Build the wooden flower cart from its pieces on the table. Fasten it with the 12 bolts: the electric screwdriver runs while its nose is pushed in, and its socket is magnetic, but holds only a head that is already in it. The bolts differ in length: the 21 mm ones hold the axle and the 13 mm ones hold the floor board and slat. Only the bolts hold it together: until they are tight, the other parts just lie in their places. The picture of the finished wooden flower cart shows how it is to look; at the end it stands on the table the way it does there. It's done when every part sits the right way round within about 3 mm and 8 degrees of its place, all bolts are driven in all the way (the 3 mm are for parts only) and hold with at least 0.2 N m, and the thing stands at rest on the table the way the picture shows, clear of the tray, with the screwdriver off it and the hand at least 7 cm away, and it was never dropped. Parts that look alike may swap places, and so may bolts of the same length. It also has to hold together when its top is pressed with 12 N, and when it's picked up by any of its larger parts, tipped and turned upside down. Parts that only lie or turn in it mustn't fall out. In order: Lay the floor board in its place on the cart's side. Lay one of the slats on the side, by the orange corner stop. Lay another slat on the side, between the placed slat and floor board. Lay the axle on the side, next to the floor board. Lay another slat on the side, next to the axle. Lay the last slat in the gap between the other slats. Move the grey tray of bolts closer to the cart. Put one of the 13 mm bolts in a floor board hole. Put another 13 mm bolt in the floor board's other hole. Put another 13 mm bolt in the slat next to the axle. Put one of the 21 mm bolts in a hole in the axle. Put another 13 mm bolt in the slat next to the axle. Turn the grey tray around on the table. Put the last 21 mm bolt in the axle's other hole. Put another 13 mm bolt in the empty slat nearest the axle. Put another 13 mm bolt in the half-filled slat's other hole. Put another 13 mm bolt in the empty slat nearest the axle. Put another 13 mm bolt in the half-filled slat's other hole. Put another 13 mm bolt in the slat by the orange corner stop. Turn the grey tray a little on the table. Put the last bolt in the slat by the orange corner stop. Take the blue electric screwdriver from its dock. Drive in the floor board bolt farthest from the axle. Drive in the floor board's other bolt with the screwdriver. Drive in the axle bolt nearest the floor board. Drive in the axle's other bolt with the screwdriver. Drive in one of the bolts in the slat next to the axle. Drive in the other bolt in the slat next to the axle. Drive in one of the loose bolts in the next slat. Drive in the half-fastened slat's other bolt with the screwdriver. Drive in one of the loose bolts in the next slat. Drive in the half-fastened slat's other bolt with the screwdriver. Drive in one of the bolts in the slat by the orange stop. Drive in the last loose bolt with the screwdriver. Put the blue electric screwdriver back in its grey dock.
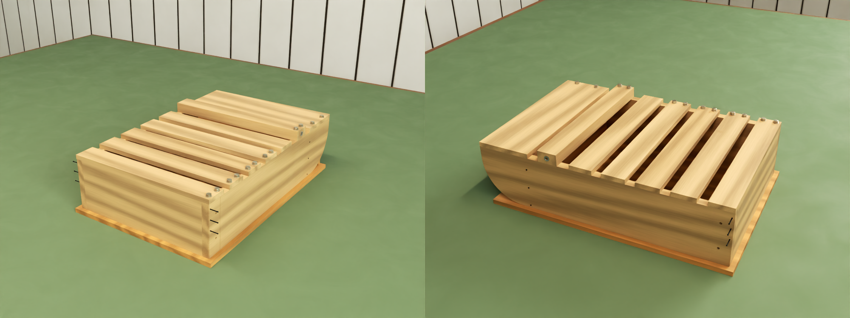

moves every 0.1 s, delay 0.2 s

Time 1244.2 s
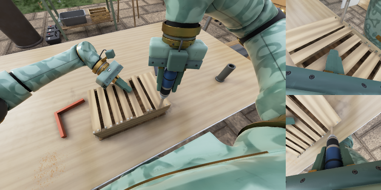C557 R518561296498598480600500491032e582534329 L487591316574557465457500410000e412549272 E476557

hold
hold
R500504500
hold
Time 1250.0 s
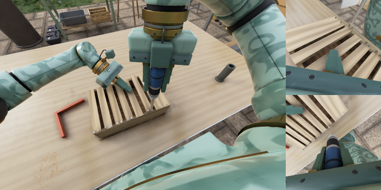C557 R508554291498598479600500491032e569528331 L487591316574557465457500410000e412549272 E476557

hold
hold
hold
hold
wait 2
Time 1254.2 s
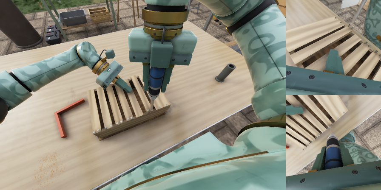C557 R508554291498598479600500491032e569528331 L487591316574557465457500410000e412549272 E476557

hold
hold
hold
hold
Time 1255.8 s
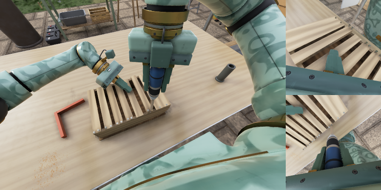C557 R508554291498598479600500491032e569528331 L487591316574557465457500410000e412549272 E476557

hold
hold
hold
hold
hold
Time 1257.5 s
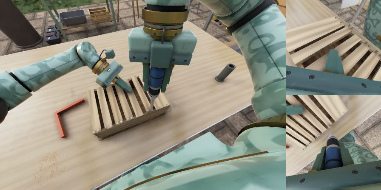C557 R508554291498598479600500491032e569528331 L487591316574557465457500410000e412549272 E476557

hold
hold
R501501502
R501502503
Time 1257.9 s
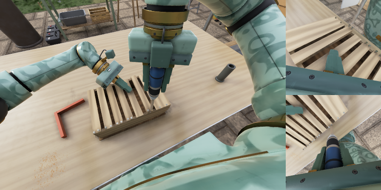C557 R508554291498598479600500491032e569528331 L487591316574557465457500410000e412549272 E476557

R501502503
R501502502
R500502501
R500502500
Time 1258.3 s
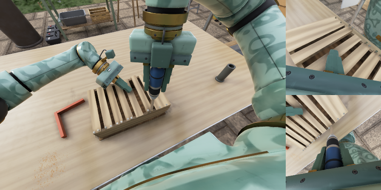C557 R509555292498598479600500491032e571528331 L487591316574557465457500410000e412549272 E476557

R500502500
R500501501
hold
hold
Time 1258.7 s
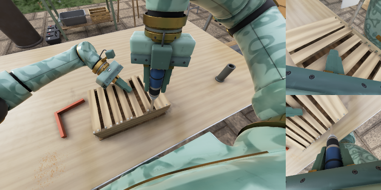C557 R509556292498598480600500491032e571529331 L487591316574557465457500410000e412549272 E476557

hold
hold
hold
hold
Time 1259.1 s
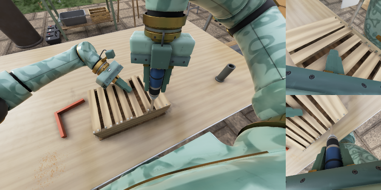C557 R509556292499598479600500491032e571529331 L487591316574557465457500410000e412549272 E476557

hold
hold
hold
hold
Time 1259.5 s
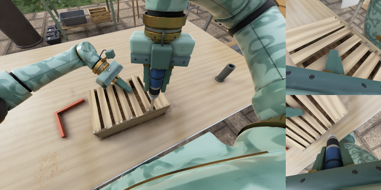C557 R509556292499598479600500491032e571529331 L487591316574557465457500410000e412549272 E476557

hold
hold
hold
hold
hold
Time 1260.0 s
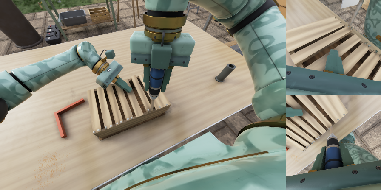C557 R509556292499598479600500491032e571529331 L487591316574557465457500410000e412549272 E476557

hold
hold
hold
hold
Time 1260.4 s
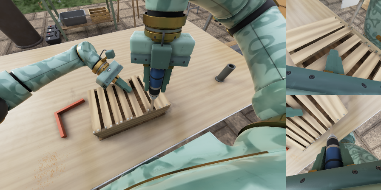C557 R509556292499598479600500491032e571529331 L487591316574557465457500410000e412549272 E476557

hold
hold
hold
hold
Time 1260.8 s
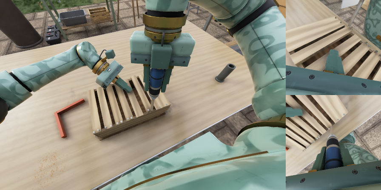C557 R509556292499598479600500491032e571529331 L487591316574557465457500410000e412549272 E476557

R500502500
hold
R500503500
hold
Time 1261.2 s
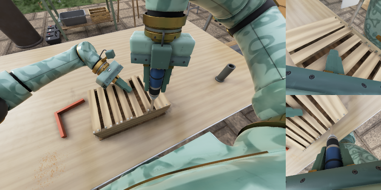C557 R509556292498598479600500491032e571529331 L487591316574557465457500410000e412549272 E476557

R499503500
R500503500
R500503500
R500503500
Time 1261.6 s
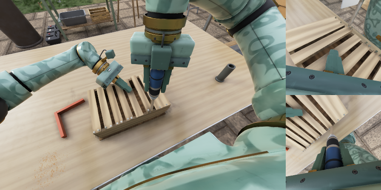C557 R509557292499598480600500491032e571529331 L487591316574557465457500410000e412549272 E476557

hold
R500503500
hold
R500503500
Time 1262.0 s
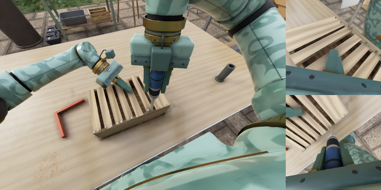C557 R509557292498598480600500491032e571529331 L487591316574557465457500410000e412549272 E476557

R499504500
hold
hold
R500503500
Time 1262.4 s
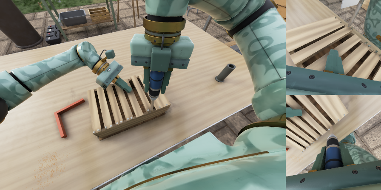C557 R509558292499598480600500491032e571530331 L487591316574557465457500410000e412549272 E476557

hold
R500504500
hold
hold
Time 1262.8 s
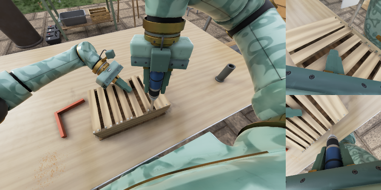C557 R509558292499598480600500491032e571530331 L487591316574557465457500410000e412549272 E476557

hold
hold
R500504500
hold
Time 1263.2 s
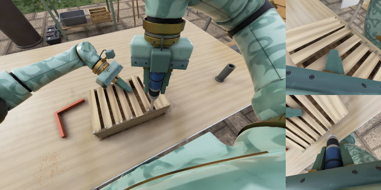C557 R509558292499598480600500491032e571530331 L487591316574557465457500410000e412549272 E476557

hold
hold
hold
R500504500
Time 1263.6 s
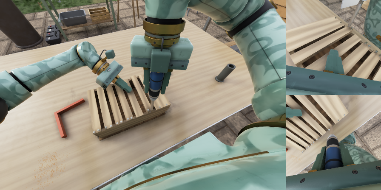C557 R509558292498598480600500491032e571530331 L487591316574557465457500410000e412549272 E476557

hold
hold
hold
R499504500
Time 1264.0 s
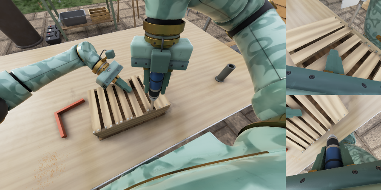C557 R509558292498598480600500491032e571530331 L487591316574557465457500410000e412549272 E476557

hold
hold
hold
R500504500
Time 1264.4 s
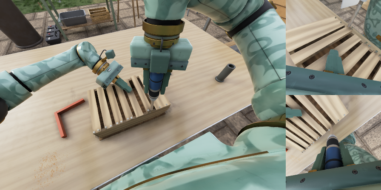C557 R509558292499598480600499491032e571530332 L487591316574557465457500410000e412549272 E476557

hold
hold
hold
hold
